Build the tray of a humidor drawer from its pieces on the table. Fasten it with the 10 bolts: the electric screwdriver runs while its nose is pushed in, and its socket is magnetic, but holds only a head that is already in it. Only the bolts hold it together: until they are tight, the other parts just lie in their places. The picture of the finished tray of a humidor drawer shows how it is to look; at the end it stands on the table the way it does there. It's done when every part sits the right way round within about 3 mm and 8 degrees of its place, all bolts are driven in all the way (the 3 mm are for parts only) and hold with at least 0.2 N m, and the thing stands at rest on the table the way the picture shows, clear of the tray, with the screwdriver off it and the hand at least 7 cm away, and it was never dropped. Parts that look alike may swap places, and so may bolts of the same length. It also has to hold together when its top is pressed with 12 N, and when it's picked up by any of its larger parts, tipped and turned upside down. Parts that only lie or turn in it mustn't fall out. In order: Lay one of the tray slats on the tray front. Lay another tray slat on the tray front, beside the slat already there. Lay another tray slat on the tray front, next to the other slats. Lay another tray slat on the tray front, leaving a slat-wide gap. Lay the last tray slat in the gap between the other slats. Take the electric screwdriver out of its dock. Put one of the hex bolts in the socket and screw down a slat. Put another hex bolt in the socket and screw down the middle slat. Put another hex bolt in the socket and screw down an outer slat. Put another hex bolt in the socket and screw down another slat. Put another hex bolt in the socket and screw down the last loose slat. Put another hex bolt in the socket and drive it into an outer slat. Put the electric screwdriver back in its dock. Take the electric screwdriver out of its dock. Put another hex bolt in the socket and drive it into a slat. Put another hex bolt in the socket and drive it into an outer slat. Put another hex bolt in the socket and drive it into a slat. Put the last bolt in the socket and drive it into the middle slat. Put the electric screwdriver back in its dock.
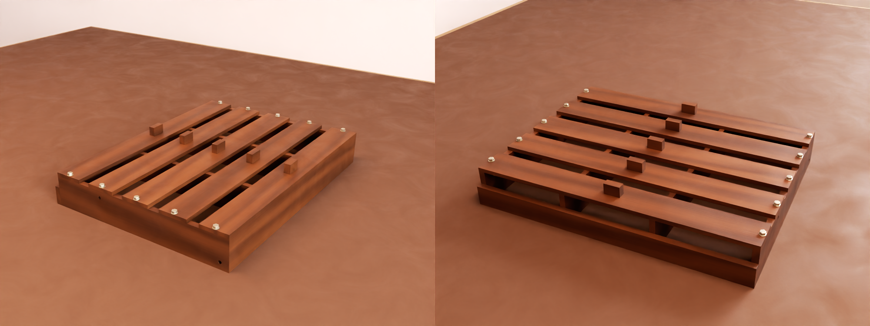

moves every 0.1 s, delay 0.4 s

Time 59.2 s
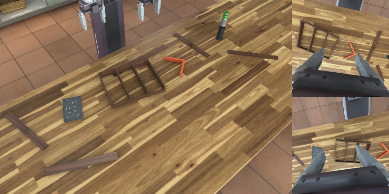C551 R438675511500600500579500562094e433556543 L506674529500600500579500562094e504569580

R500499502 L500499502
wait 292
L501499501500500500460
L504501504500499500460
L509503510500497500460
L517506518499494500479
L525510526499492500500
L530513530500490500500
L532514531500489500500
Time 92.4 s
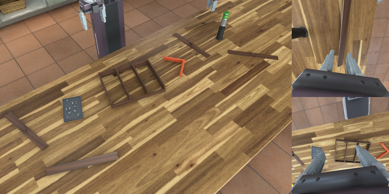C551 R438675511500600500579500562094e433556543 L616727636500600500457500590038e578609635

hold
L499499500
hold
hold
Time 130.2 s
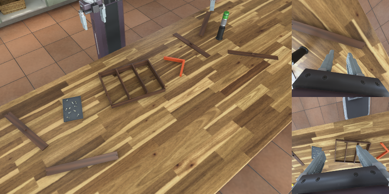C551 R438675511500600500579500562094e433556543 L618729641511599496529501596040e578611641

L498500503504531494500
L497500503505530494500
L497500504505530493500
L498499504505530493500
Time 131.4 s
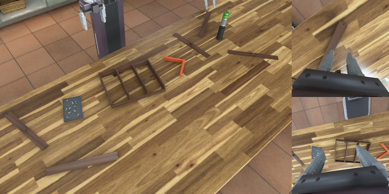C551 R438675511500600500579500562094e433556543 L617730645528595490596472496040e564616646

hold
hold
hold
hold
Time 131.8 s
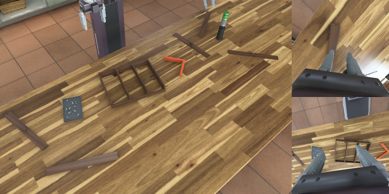C551 R438675511500600500579500562094e433556543 L617730646532594489588466468040e558619646

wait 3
B501494500
B502480500
B504466500
B505458500
B505460500
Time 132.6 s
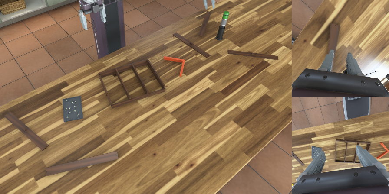C551 R438675511500600500579500562094e433556543 L617730646532594489588466468040e558619646

B503470500
B501486500
L504504506
hold
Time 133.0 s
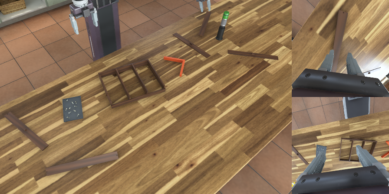C551 R427675500500600500579500562094e424556534 L606730635532594489588466468040e549619637

hold
hold
hold
hold
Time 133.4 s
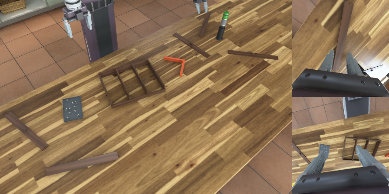C551 R423675497500600500579500562094e418556529 L602731632532594489588466468040e544620632

hold
hold
hold
hold
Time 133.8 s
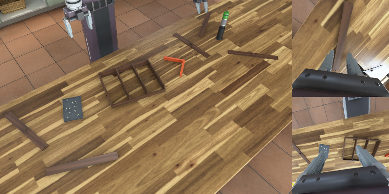C551 R423675496500600500579500562094e418556529 L602730632532594489588466468040e544619632

hold
hold
hold
hold
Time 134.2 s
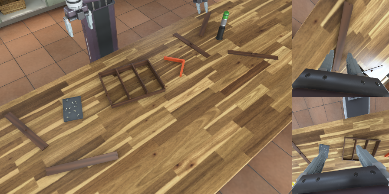C551 R424675497500600500579500562094e418556529 L602731632532594489588466468040e544619632

hold
hold
hold
hold
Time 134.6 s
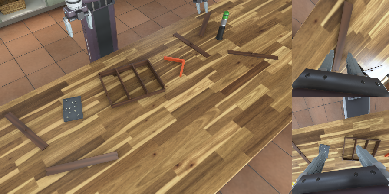C551 R423675497500600500579500562094e418556529 L602730632532594489588466468040e544619632

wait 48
L500502500
L501506500
L503513499
L507520499e502524499
Re500500500 L508525499
L509525499
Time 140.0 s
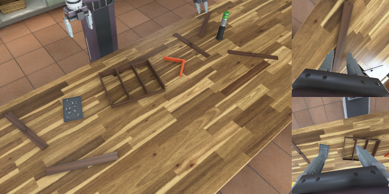C551 R423675497500600500579500562094e418556529 L602731632532594489588466468040e544620632

L509521499
L506519498
L505513498
L503509498
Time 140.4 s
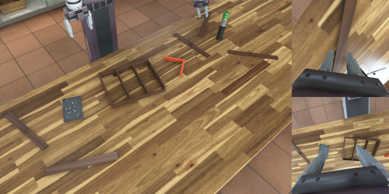C551 R423675497500600500579500562094e418557530 L605740632532594488589466468040e546629632

L502505498
L503501498
L504500498
L505499497
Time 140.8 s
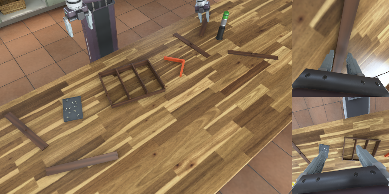C551 R424675497500600500579500562094e418556529 L608748631532594489589466468040e549638631

L505499497
L504498498
L500495497
L495491494
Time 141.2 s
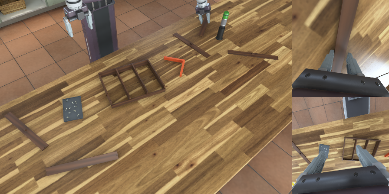C551 R423675497500600500579500562094e418556529 L610750630532594489588466468040e550640631

L490489491
L486489486
L485489482500500500492
L484491480
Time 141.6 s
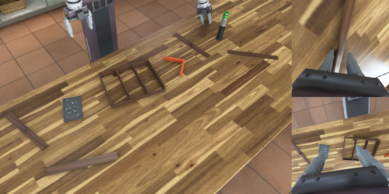C551 R424675497500600500579500562094e418556529 L612749629532594489588466468040e551640630

L485493482
L490495488
L495497494
hold
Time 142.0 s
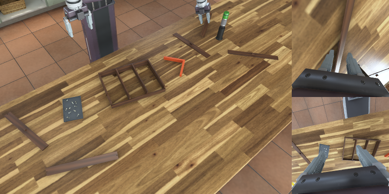C551 R423675497500600500579500562094e418556529 L607745623533594489588466468032e548634626

L499498500
hold
hold
hold
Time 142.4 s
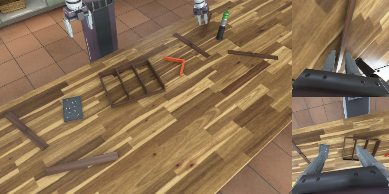C551 R423675497500600500579500562094e418556529 L603743617532594489588466468032e545631623

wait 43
L500500500500500500492
L501502500
L502505500499500499500
L503509499
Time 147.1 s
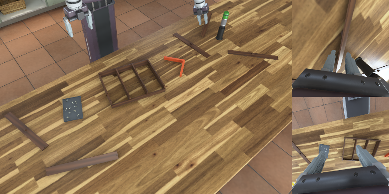C551 R423675497500600500579500562094e418556529 L603743617532594489588466468032e545631623

L503511499
L504510498
L504509498
L502506499
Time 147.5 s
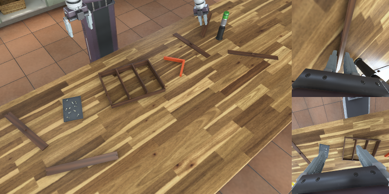C551 R423675497500600500579500562094e418556529 L604745617533594488588465468024e546633623

L500503500
hold
hold
hold
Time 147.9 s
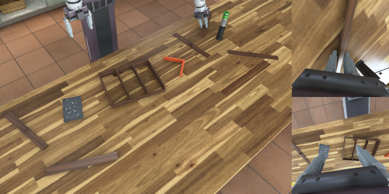C551 R424675497500600500579500562094e418556529 L606750616532594488588465468024e547638623

L500499500500500500476
hold
hold
hold
hold
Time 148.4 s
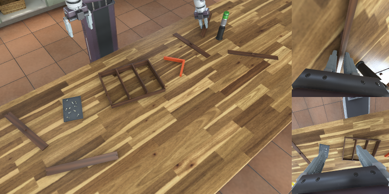C551 R423675497500600500579500562094e418556529 L606750616533594488588465468024e547639623

hold
hold
hold
hold
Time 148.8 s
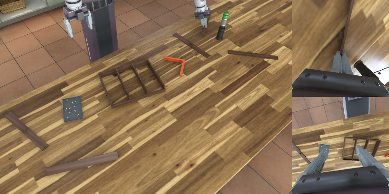C551 R423675497500600500579500562094e418556529 L607749616534593488588464468004e547639623

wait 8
R500499501500500500460 L496503501
R503501502501503499460 L496502501
R507504505502506498460 L496501501
R516508510504512495477 L496498501
R525512515506518493500 L496493501
R530514517508522492500 L499483500
R533516519510523492500 L501473500
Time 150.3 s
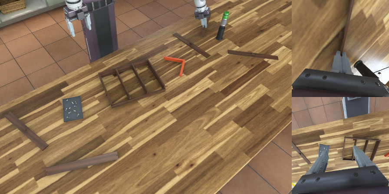C551 R424675497501600501580499560062e419556528 L607749616534593488588464468004e547639623

R534516519511524492500 L500467499
R534516520512524493500 L500464499e503464499
R534516519512524493500 L494467495499499502500
R534516517513524493500 L487473490498498504500
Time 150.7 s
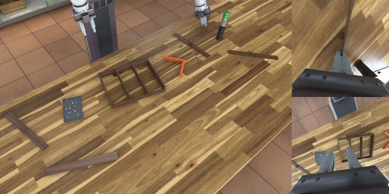C551 R434680503509599508591488539039e422560525 L606746616533594488588465468004e547635623

R534515516514523494500 L477481483499495506500
R535514516515523495500 L469487476501492508500
R535513516516522495500 L464493472502490510500
R535512515517522496500 L462497470502490511500
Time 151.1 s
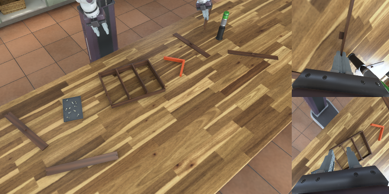C551 R449688511523595519597477501039e429567519 L606732615533594488589465469004e547621622

R535514516517522497500 L461497469502490511500
R534516518518521497500 L462496470501490511500
R533515518518520498500 L460495470501490512500e512486465
R530513517518518499500 L458495469501490513500
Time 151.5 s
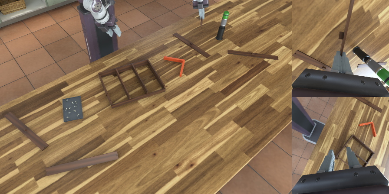C551 R464695519536588530590475464039e437576514 L594726605524597491595475479004e549608614

R524510513515514499500 L459496469500490513500
R516507509510510499500 L460496469499490513500
R508502505505506498500 L460495468499489514500
L460497468498490514500
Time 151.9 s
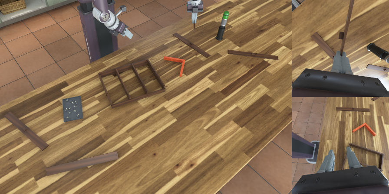C551 R478701525547579538576486436039e447588510 L580725594511599495599489492004e556600600

L460497467497490514500
R499499501500500500500 L460495466497489514500
L460494467496489514500
L460494467495490514500e491504482
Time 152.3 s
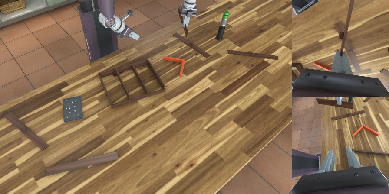C551 R487705530555571544562500422039e452595509 L561723578490599496599510510004e552598588

Re498501502 L462494467495490513500
R500500500 L463495467495489513500
L463496467494489513500
L464495466493490512500
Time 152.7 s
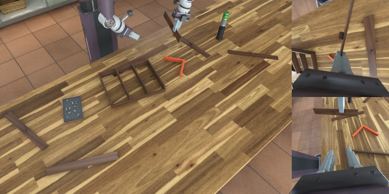C551 R487705530555571544562500421039e452595509 L545722564472596489592529524004e547599580

L463496465493490512500e489511482
L464495463493489512500
L465494465493489510500
L467494469494490509500
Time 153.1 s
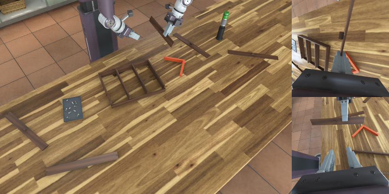C551 R487705530555571543562500421039e451595510 L529720549458588478581548535004e542602573

L472493476496493508500
L479495485498496507500
L488497492499498504500
hold
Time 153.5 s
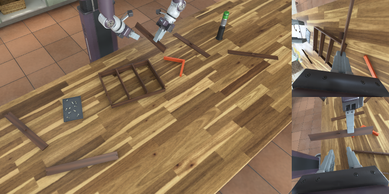C551 R487705530555571544562500421039e452595509 L514719534449578463566563542004e535605565

hold
R499499501
hold
hold
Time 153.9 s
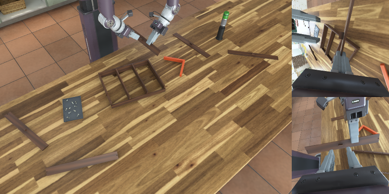C551 R487705530555571544562500421039e452595509 L505717526445572457557570544004e530607561

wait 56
R501500501500500500492
R503502503
R506505506
R511510509500500499500
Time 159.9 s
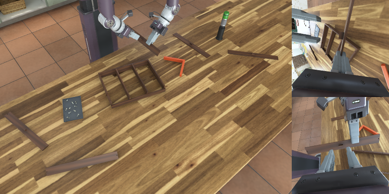C551 R487705530555571544562500421039e452595509 L505717526445571456557570544004e530607561

R514513511
R513514511499500499500
R511513509
R508510507
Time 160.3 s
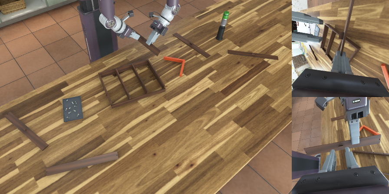C551 R489706531555571544562500421031e453596510 L505717526445571456557570544004e530607561

R505507505
R503503503
R502501502
hold
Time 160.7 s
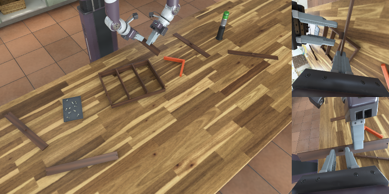C551 R495713536556570544562499421031e459603513 L505717526445571456557570544004e530607561

hold
R499499501500500500470
hold
hold
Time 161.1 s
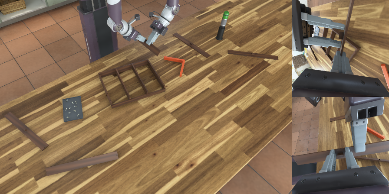C551 R496715537556570543562499421031e461605514 L505717526445571456557570544004e530607561

hold
hold
hold
hold
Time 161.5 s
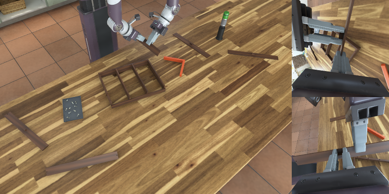C551 R496715537556570543562499421017e461605514 L505717526445571456557570544004e530607561

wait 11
L499499501500500500518
hold
hold
hold
L501497502
L504494505
L509488509
